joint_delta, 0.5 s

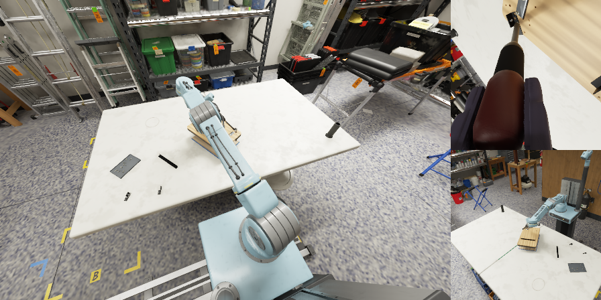R joints -14 69 -17 37 -61 121 -10, 706 -7 230, -30 -60 -74, 33 66 -67, 34. Torso joints 551. Base. Camera 11 160 773, 59 -21 -78, -34 -94 0

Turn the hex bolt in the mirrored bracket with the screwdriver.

R502503497497498509493491
